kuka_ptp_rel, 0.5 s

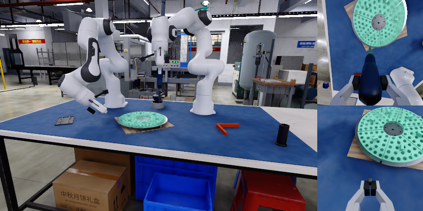R joints 1 26 6 125 34 68 25, 479 -211 86, -55 48 -68, 66 75 0, 2. L joints -14 -28 48 140 23 62 -56, 407 103 318, 0 1 -100, -97 -26 0, 36. Camera 1406 326 380, -95 -21 -24, -22 97 1

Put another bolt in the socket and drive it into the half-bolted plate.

R: PTP_REL {A1 -7.63, A2 6.49, A3 0.30, A4 -5.85, A5 10.24, A6 12.84, A7 -0.23}
R: GRIP(0.0)
L: PTP_REL {A1 -4.92, A2 12.00, A3 10.83, A4 -9.67, A5 -7.24, A6 -2.51, A7 11.63}
L: GRIP(26.6)
